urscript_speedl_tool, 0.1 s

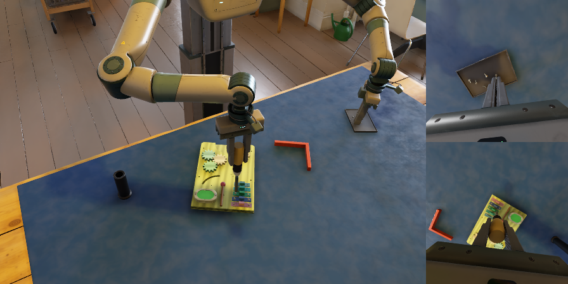R 74 782 735, 1 100 -1, -96 1 -28, 34. L 607 960 1122, -9 100 2, -25 -1 -97, 2. Base. Camera 1736, 0 69 72, 100 0 0

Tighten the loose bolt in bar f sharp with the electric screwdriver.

speedl(in_tool([-0.003, 0.002, 0.007, 0.00, 0.00, 0.00]), a=5) # right
rq_move(254) # right
speedl(in_tool([0.000, 0.000, 0.000, 0.00, 0.00, 0.00]), a=5) # left
rq_move(255) # left
set_base([0.000, 0.000, 0.00])
